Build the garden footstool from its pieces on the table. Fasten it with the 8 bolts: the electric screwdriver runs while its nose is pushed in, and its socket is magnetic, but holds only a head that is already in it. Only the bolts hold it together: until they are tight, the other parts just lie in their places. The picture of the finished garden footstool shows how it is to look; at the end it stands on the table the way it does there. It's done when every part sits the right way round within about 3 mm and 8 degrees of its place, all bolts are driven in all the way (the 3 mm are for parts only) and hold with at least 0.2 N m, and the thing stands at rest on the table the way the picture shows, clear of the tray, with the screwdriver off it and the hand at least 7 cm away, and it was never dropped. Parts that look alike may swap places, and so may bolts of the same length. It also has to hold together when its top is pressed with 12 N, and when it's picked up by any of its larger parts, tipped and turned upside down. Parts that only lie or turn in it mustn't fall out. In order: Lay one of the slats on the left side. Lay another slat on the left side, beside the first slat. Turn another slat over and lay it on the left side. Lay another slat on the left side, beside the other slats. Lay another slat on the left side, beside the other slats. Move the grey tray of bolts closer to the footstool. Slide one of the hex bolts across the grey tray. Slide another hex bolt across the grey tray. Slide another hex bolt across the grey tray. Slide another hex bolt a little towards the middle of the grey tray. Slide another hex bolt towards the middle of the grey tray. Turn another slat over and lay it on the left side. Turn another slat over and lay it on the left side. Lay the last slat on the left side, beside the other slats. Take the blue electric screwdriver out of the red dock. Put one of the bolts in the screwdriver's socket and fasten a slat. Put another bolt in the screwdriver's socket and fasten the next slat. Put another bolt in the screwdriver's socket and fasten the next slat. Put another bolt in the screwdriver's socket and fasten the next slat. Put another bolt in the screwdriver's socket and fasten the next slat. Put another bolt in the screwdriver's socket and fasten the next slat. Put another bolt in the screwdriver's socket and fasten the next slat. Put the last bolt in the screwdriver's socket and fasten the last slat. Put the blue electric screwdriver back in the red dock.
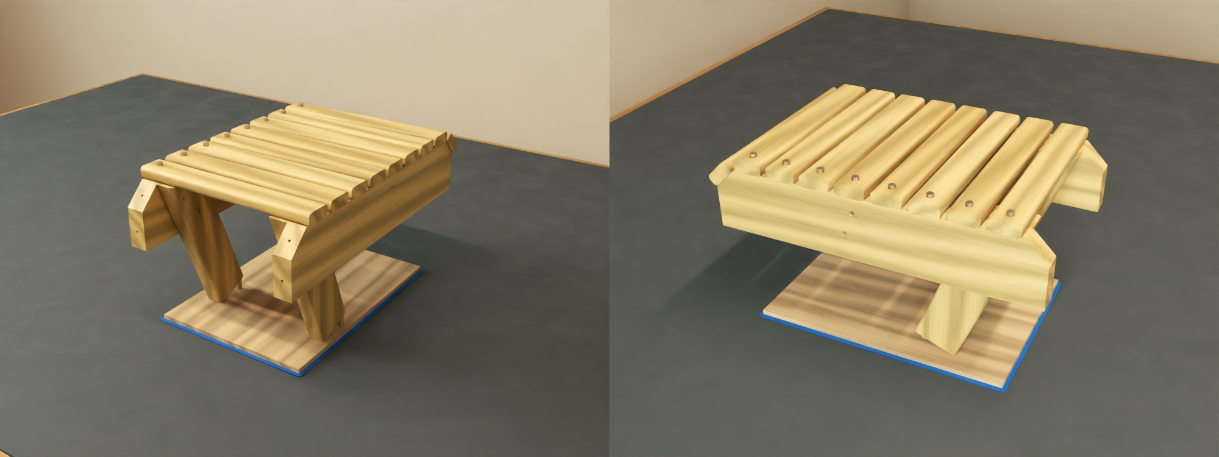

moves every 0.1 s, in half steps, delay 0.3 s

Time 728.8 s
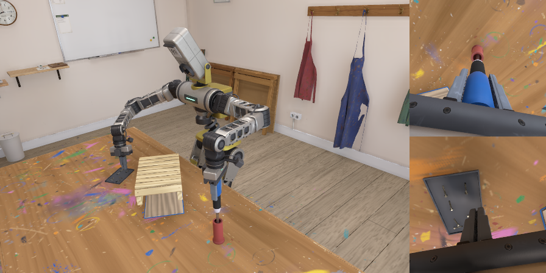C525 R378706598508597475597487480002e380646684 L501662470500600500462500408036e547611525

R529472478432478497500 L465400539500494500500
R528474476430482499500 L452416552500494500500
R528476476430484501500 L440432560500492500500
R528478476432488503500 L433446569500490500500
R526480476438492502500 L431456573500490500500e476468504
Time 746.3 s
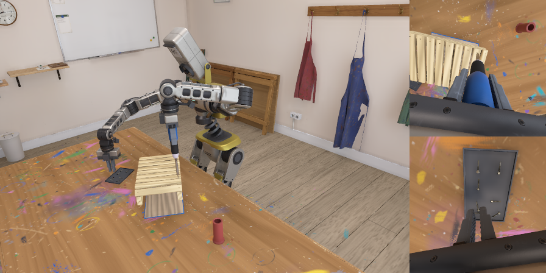C525 R361706594500600500600500492010e381640663 L461629514500600500513500401036e530590527

hold
hold
hold
hold
hold
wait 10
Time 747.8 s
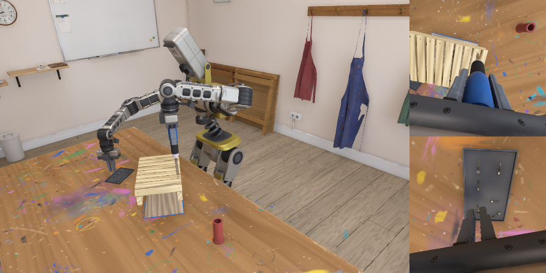C525 R361706594500600500600500492010e380640663 L461629514500600500513500401036e530590527

hold
L500502502
L498508502
L498510502
L500510502
L502506502
L502504502
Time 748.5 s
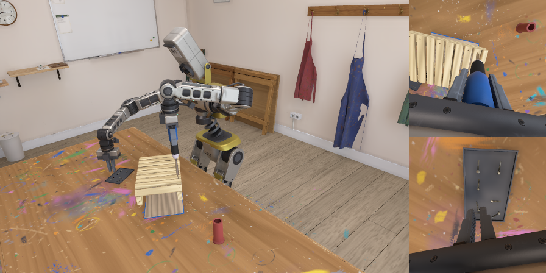C525 R361706594500600500600500493010e380640663 L461630514500600500513500401036e530590526

L500502502
L500504502
L500504502
L500506500
hold
